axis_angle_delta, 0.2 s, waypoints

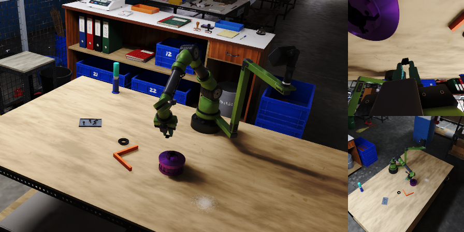R 303 193 113, -35 -38 -86, 81 -58 -7, 19. Camera 853 1462 948, -36 -80 -47, -93 36 10

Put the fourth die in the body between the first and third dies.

position: -0.8 5.0 -0.1; rotation: -0.39 0.03 -0.92 8.6; gripper: 1.6
